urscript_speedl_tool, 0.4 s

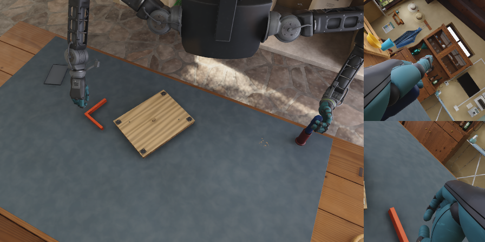R -443 1044 774, 1 100 0, -10 0 -99, 3, tips 17 34 106, 18 60 108, 6 43 74, -10 40 66. L 524 960 638, -96 -10 -24, -25 10 96, 0, tips 64 -96 80, 23 -80 105, 5 -84 111, -13 -79 106. Base. Camera 1172, 0 84 54, 100 0 0

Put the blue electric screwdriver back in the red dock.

speedl(in_tool([0.000, 0.000, 0.000, 0.00, 0.00, 0.00]), a=5) # right
rq_move(249) # right
set_thumb([0.000, 0.000, 0.000]) # right
set_index([0.000, 0.000, 0.000]) # right
set_middle([0.000, 0.000, 0.000]) # right
set_ring([0.000, 0.000, 0.000]) # right
speedl(in_tool([0.001, -0.087, -0.036, 0.00, 0.00, 0.00]), a=5) # left
rq_move(255) # left
set_thumb([0.000, 0.000, 0.000]) # left
set_index([0.000, 0.000, 0.000]) # left
set_middle([0.000, 0.000, 0.000]) # left
set_ring([0.000, 0.000, 0.000]) # left
set_base([0.000, 0.000, 0.000])
